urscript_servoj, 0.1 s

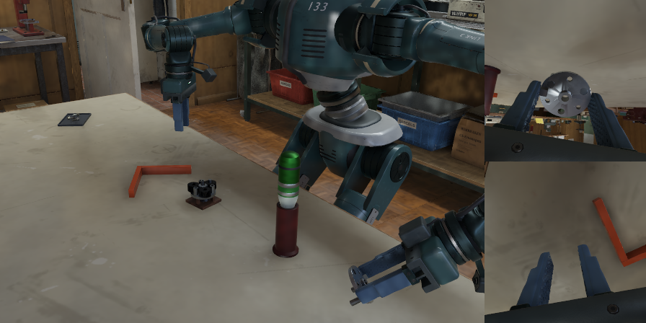R joints 74 42 -78 120 -99 97 -55, 374 -137 106, 0 0 -100, 75 66 0, 31. L joints 93 86 -122 68 -18 57 -108, 448 532 71, 53 -57 -62, 78 61 11, 56. Torso joints 326. Base. Camera 923 886 499, -54 -75 -40, -81 58 0
servoj([1.2959, 0.7337, -1.3566, 2.1000, -1.7317, 1.6951, -0.9556]) # right
rq_move(184) # right
servoj([1.6190, 1.4940, -2.1308, 1.1892, -0.3198, 0.9876, -1.8860]) # left
rq_move(124) # left
set_torso([0.326])
set_base([0.000, 0.000, 0.0000])

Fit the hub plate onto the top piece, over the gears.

servoj([1.6955, 1.5675, -2.0743, 1.3308, -0.6317, 0.9737, -1.9022]) # left
rq_move(139) # left
set_base([0.000, 0.000, -0.0001])
